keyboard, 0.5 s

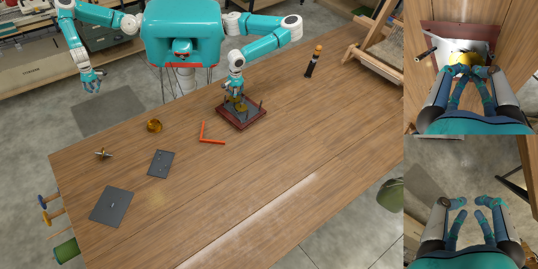R -572 956 1054, 1 100 0, -70 0 -71, 24, tips 0 -19 123, 19 0 123, 0 19 123, -19 0 123. L 176 949 1012, 6 100 -3, -100 6 2, 11, tips 0 12 122, 12 0 122, 0 -13 123, -12 0 123. Base. Camera 1845, 0 79 62, 100 0 0

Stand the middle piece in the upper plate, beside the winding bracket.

L> d1 f9 w1 x11
